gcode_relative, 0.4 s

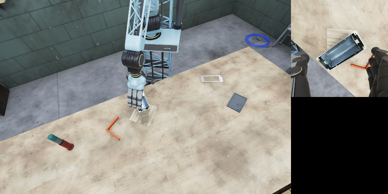R 628 41 261, 0 0 -100, 99 -14 0, 152, tips 0 -92 176, 30 90 178, 0 90 178, -30 91 178. Base. Camera 1110 251 970, -53 -20 -82, -21 97 -10

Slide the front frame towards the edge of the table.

G91 G1 X-9.8 Y56.8 Z-5.7 A-2.0 B0.1 C4.9 S152.3
M100 (thumb) 0.0 2.3 0.1
M100 (index) 0.0 -2.4 0.2
M100 (middle) 0.0 -0.9 0.1
M100 (ring) 0.0 -2.1 -0.4
